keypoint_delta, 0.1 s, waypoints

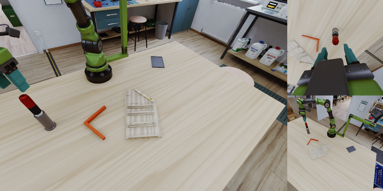R -389 317 301, 0 100 0, -99 0 16, 56. Camera 584, 6 74 67, 100 -8 0

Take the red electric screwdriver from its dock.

R500502500496500501504500499
